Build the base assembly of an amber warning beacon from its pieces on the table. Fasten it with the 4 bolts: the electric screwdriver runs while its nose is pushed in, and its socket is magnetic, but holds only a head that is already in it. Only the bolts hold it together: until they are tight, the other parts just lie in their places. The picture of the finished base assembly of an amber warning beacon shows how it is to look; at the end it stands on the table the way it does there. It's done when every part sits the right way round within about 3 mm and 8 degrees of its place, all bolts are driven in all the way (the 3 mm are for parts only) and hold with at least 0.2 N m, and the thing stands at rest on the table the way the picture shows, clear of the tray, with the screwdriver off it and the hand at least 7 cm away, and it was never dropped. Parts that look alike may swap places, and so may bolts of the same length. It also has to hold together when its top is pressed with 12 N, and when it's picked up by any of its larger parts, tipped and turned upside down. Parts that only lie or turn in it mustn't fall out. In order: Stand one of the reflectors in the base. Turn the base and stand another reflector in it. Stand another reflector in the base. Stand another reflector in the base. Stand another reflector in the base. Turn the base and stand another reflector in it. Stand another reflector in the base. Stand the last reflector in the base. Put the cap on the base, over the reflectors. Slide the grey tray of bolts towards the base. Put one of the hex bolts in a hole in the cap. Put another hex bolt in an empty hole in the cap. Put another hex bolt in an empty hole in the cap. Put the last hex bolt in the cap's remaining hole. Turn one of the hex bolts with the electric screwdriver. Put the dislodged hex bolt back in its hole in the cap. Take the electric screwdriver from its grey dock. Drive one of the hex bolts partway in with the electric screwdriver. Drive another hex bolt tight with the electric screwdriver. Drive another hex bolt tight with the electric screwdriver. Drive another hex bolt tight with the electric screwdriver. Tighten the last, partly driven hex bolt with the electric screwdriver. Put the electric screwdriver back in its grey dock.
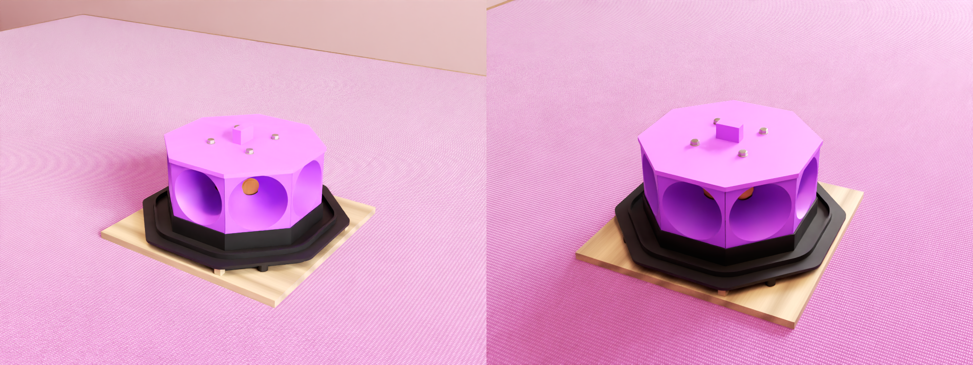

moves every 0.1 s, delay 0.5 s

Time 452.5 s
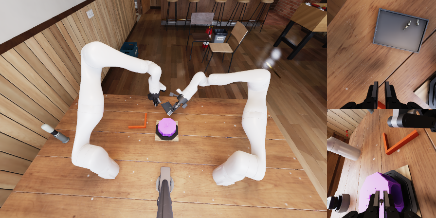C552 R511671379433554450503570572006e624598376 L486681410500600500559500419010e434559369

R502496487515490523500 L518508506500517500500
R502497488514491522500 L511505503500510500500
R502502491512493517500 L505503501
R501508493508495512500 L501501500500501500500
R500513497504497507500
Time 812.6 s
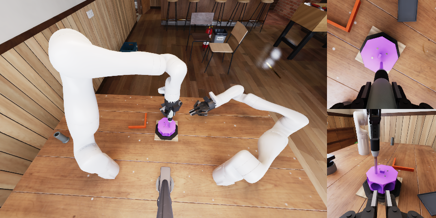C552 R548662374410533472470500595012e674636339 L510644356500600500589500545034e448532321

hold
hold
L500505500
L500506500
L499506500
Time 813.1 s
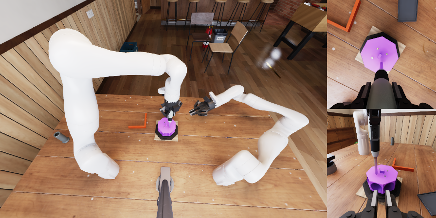C552 R548662374410533472470500595012e674636339 L510644356500600500589500545034e448532321

L499506500
L499506500
L500506500
L500507499
hold
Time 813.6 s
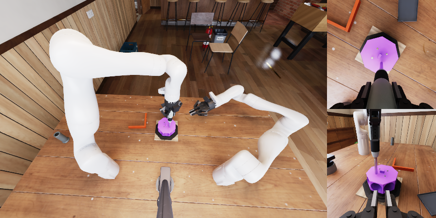C552 R548662374410533472470500595012e674636339 L510644356500600500589500545034e448532321

hold
hold
hold
hold
L499507500
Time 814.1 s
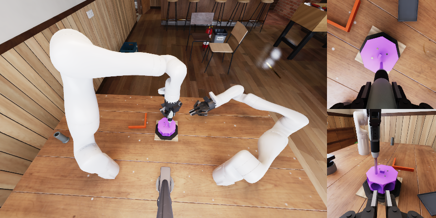C552 R548662374410533472470500595012e674636339 L510645356500600500589500545034e448532322

hold
hold
hold
L500507500
hold
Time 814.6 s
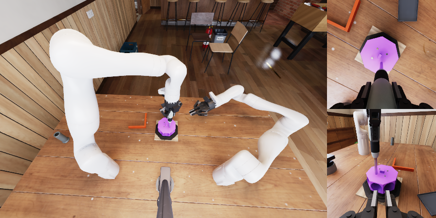C552 R548662374410533472470500595012e674636339 L510645356500600500589500545034e448532321

L500508500
hold
L499507500
hold
hold
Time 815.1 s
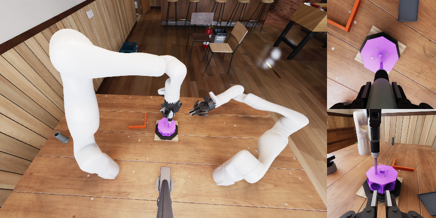C552 R548662374410533472470500595012e674636339 L510645356500600500589500546034e448532321

hold
hold
hold
L499508500
hold
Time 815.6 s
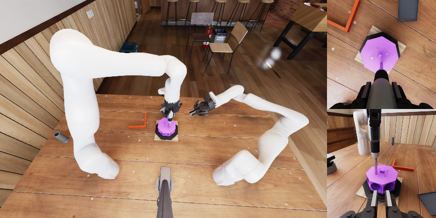C552 R548662374410533472470500595012e674636339 L510645356500600500589500545034e448532322

hold
hold
L500507499
hold
hold
L499507500
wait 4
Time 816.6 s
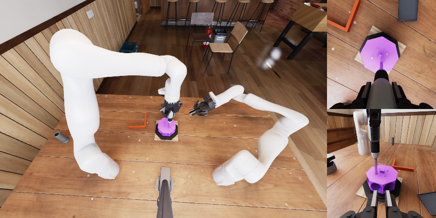C552 R548662374410533472470500595012e674636339 L510645356500600500589500545034e448532321

hold
Le508500492
hold
hold
hold
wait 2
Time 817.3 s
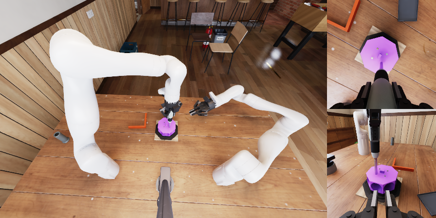C552 R548662374410533472470500595012e674636339 L510645356500600500589500545034e448532321

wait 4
L499506500
L499504500
L499501500
L500499500
L500497500
L499493500
L499488500
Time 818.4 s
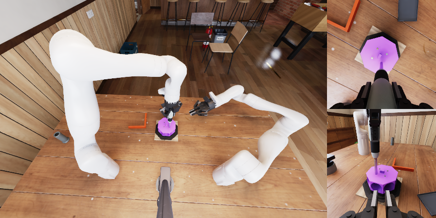C552 R548662374410533472470500595012e674636339 L510645356500600500589500545034e450532319

L497482500
L493481500
L486483500
L481486499
L482491499
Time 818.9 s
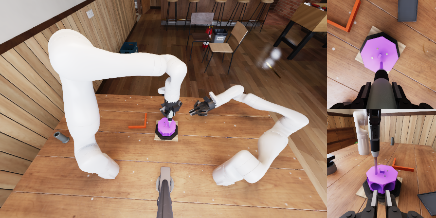C552 R548662374410533472470500595012e674636339 L510644356500600500589500545034e449532319

L488494500
L494496500
L497498500
hold
hold
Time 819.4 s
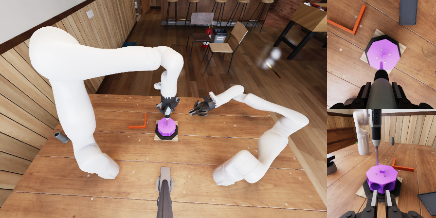C552 R548662374410533472470500596012e674637338 L505635356500600500589500545034e443529315

hold
hold
hold
L500499500
hold
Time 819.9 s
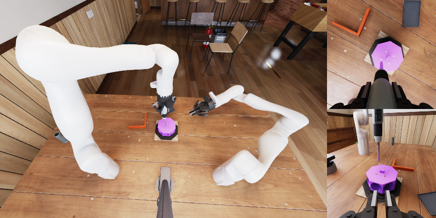C552 R548662374410533472470500595012e674637339 L501634356500600500589500545034e440528313

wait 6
L500500500
L500503500
L499507500
L499513501
L498516502
L498515502
L499510501
L500505500
L500502500
L501500501
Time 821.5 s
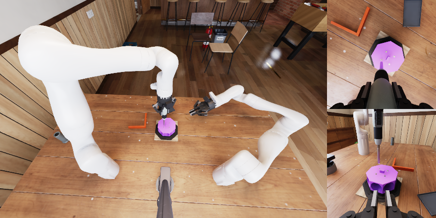C552 R548662374410533472470500596012e674636339 L501637356500600500589500545034e441529314

L500501500
L500502500
L500502500
L500501500
L500501500
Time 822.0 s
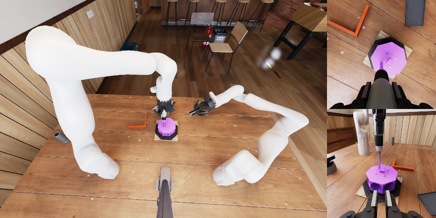C552 R548662374410533472470500596012e674636338 L501642356500600500589500545034e442529315

hold
hold
hold
hold
hold
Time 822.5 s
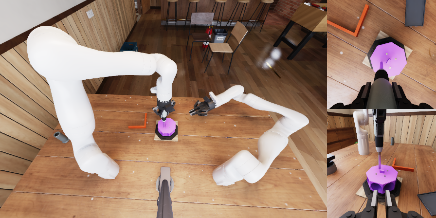C552 R548662374410533472470500595012e674636339 L501643357500600500589500545034e443529316

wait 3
L500503500
L500504500
L500505500
L500505500
L500505500
L500506499
hold
L500505500
hold
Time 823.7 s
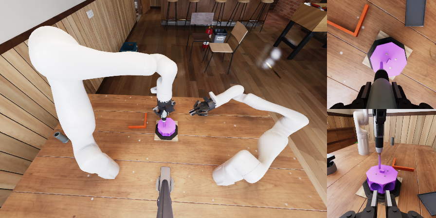C552 R548662374410533472470500595012e674636339 L501643357500600500589500545034e443530316

hold
hold
hold
hold
hold
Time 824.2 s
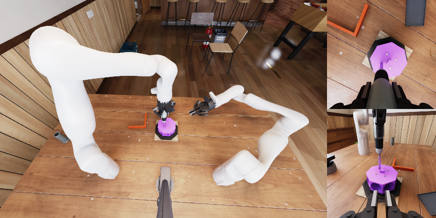C552 R548662374410533472470500595012e674636339 L501644357500600500589500545034e443530316

hold
hold
L500504500
L499505500
L499506500
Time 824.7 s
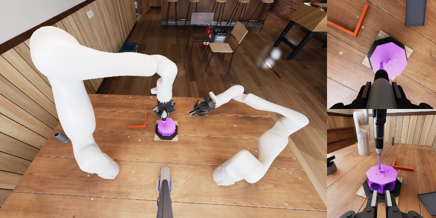C552 R548662374410533472470500595012e674636339 L501644357500600500589500545034e443530316

L500505500
hold
L500506500
hold
hold
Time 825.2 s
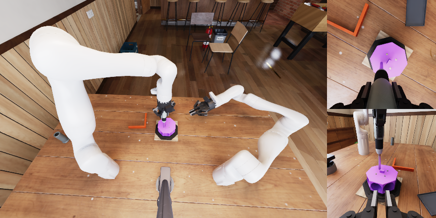C552 R548662374410533472470500595012e674636339 L501645357500600500589500546034e443530316

L499507500
hold
hold
hold
L500506500
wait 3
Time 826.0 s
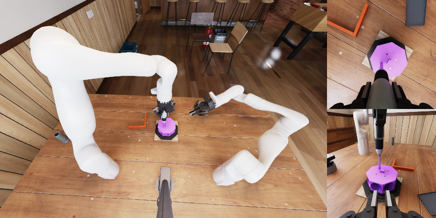C552 R548662374410533472470500595012e674636339 L501645357500600500589500545034e444530316

hold
hold
L499507500
hold
hold
hold
L500506499
hold
hold
L499506500
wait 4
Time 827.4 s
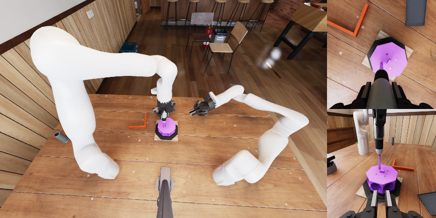C552 R548662374410533472470500595012e674636339 L501645357500600500589500545034e444530316

hold
hold
hold
hold
hold
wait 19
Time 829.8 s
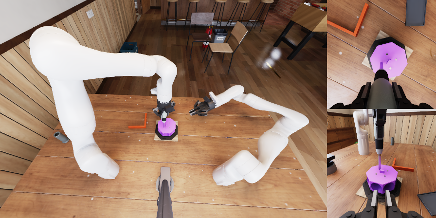C552 R548662374410533472470500595012e674636339 L501645357500600500589500545034e443530316

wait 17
L500505500
L500503500
L500501499
L500500499
L500498500
L500497500
L500497500
L500495500
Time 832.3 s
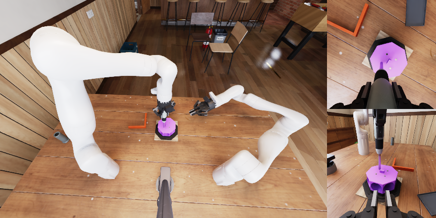C552 R548662374410533472470500595012e674636339 L501645357500600500589500545034e444530316

L500494500
L500494500
hold
L500498500
L500498500
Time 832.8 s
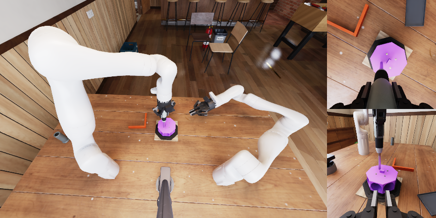C552 R548662374410533472470500595012e674636338 L501644357500600500589500545034e443530316

hold
hold
hold
hold
hold
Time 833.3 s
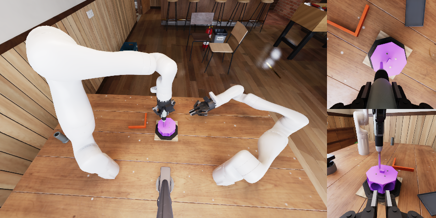C552 R548662374410533472470500595012e674636338 L501642356500600500589500545034e443529315

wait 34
R500499500500500500506 L500498500
R502499501 L500495500
R506497502500500500525 L500491500
R512495504 L500484500
R516494505500500500521 L496479499
R518494505 L487479499
R517494505500500500509 L475483498
R512495504 L463490497
R507497503 L455494496
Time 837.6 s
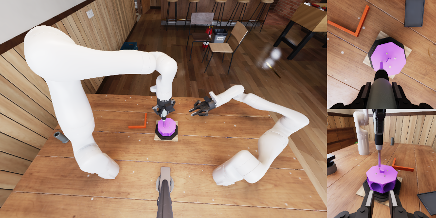C552 R549661374410533472470500596035e674636338 L501640357500600500589500545034e442529315

L450498495
L449498495
L448498495
R500500500 L448497495
L448497496
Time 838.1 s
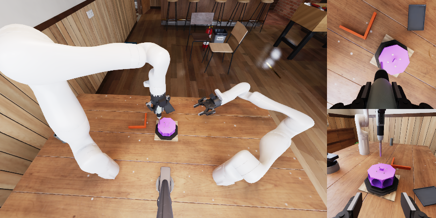C552 R557658377410533473471500596062e676634335 L491632356500600500589500545034e433526308

L449498496
L449498496
L449498496
L448497496
L448498496
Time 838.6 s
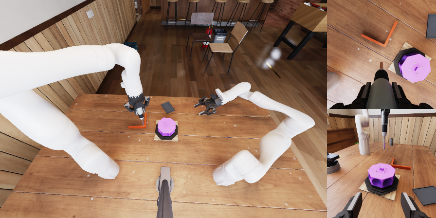C552 R558658377410533472471500596062e676634335 L464631353501600500589499545034e420524294

L448498496
L448498496e496502488
L448497496
L449497495
L449496496
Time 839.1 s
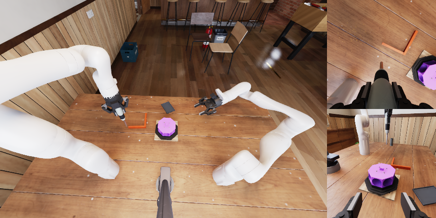C552 R558658377410533472471500596062e677634335 L440630351501600500589499545034e413525281

L449497496
L449498496
L448498496
L449498496
L451498495
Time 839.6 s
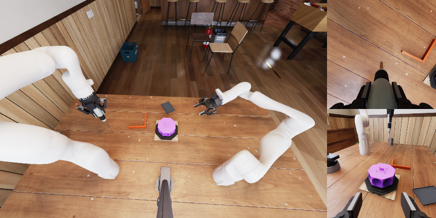C552 R558658377410533472471500596062e677634335 L409629349501600500589499545034e412526274

L454498495
L456497496
L457498497
L456498497
L454498496
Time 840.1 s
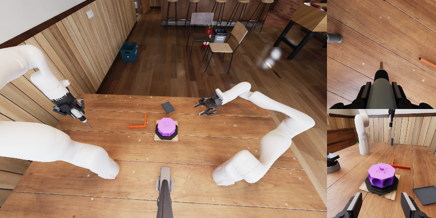C552 R558658377410533472471500596062e677634335 L382628347501600500589499545034e416525280

L452498496e487507551
L451499496
L450499496
L453500496500500500500
L460503496
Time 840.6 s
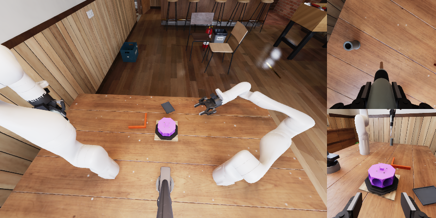C552 R558658377410533472471500596062e676634335 L359628344500600500589500545034e418524300

L471509497
L484515498
L494519500
L499520501
L500517500
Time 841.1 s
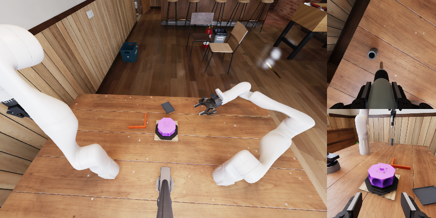C552 R558658377410533472471500596062e677634335 L333627342501600500589499545034e407530325

L500515500
L500514500
L500516500
L501519499
L500523499
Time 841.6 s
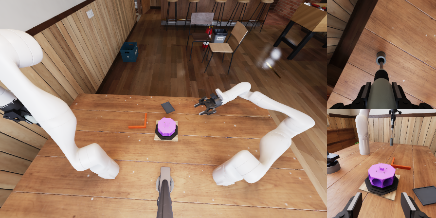C552 R558658377410533472471500596062e676634335 L325635342501600500589500545034e399534332

L500525500
L500525501
L500523500e493508512
L500519500
L500515500
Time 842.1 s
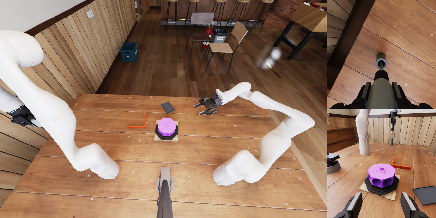C552 R558658377410533472471500596062e677634335 L325645342501600500589500545034e397536334

L500510500
L500507499
L499504500
L500503500
hold
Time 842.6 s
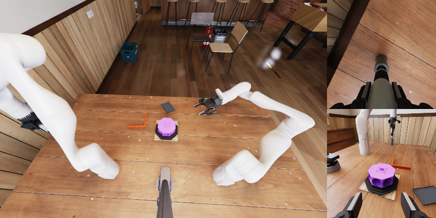C552 R558658377410533472471500596062e677634335 L325658342501600500589499545034e393539339

hold
hold
hold
hold
hold
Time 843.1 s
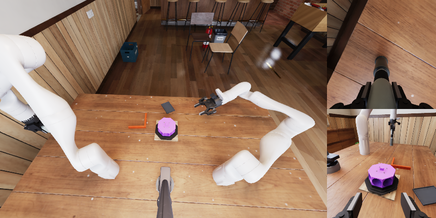C552 R558658377410533472471500596062e676634335 L324662342500600500589499545034e391541341

hold
L500500499499500500528
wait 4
L500499501
L500496501
L500488501
L499478501
L499471501
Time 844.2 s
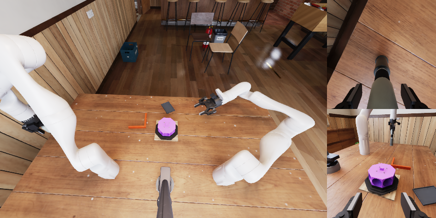C552 R558658377410533472471500596062e676634335 L324662341500600499589500545062e391541341

L500469500
L500469500
L499470500
L500476500
L500485500
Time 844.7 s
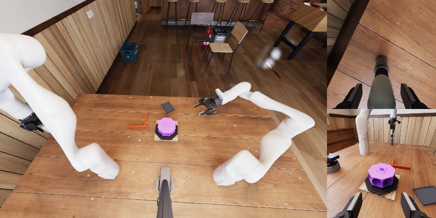C552 R558658377410533472471500596062e676634335 L324657342500600499589500545062e393539339

L500493500
hold
hold
hold
hold
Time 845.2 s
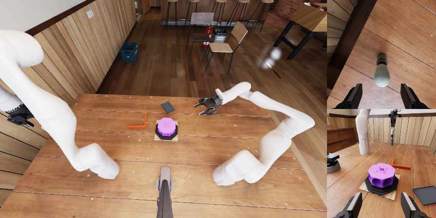C552 R558658377410533472471500596062e676634335 L324641342500600500589500545062e398535333

hold
hold
hold
hold
hold
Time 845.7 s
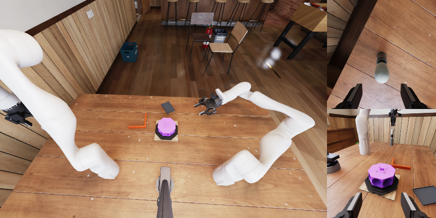C552 R558658377410533472471500596062e676634335 L324639342500600499589500545062e398535333

hold
hold
hold
hold
hold
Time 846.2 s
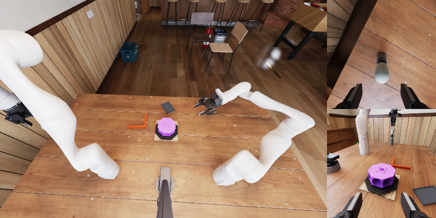C552 R558658377410533472471500596062e676634335 L324639342500600499589500545062e398535333

done
